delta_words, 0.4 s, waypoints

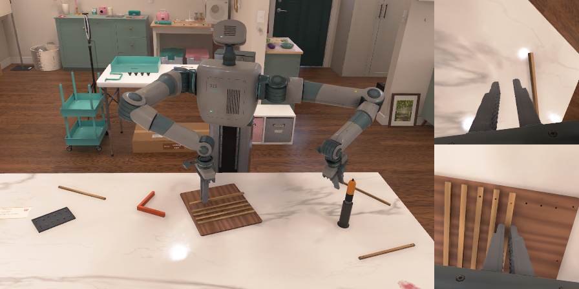R -31 971 1390, 0 100 0, -36 0 93, 8. L 594 964 1525, 36 87 33, 65 -49 58, 24. Base. Camera 1775, 1 45 89, 100 -3 0

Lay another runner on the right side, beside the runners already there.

R down 21 tipaway 0 close 8 B500500500
